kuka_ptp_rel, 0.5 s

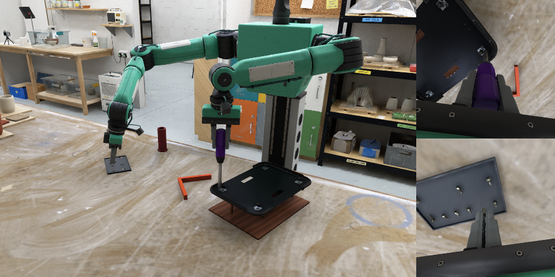R joints 79 52 -105 78 -105 62 -103, 674 -449 45, 16 -14 -98, 70 72 1, 2. L joints 98 16 -104 70 -79 81 77, 703 63 242, 0 0 -100, 42 -91 0, 29. Torso joints 658. Base. Camera 1539 510 650, -80 -47 -38, -51 86 1

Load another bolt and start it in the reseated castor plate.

R: PTP_REL {A1 -0.77, A2 -4.32, A3 5.95, A4 -0.89, A5 17.01, A6 8.93, A7 6.60}
R: GRIP(3.8)
L: PTP_REL {A1 -0.20, A2 -0.04, A3 -0.09, A4 0.01, A5 -0.13, A6 -0.20, A7 0.05}
L: GRIP(18.7)
SET_torso({t1 2.8})
